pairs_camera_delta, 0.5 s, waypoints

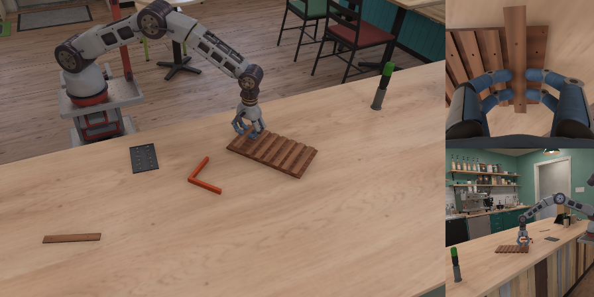R 100 -58 1409, 0 75 66, -84 -35 41, 19, tips 18 -19 130, 18 16 130, -18 17 130, -18 -18 130. Base. Camera 928, 0 -75 -66

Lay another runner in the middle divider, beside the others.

position x=+14 y=+7 z=+23 rotation rx=+0.0 ry=+0.3 rz=-0.3 grip=-15 thumb thumb_x=+1 thumb_y=+7 thumb_z=-4 index index_x=-1 index_y=-9 index_z=-4 middle middle_x=+0 middle_y=-10 middle_z=-5 ring ring_x=-1 ring_y=+11 ring_z=-6
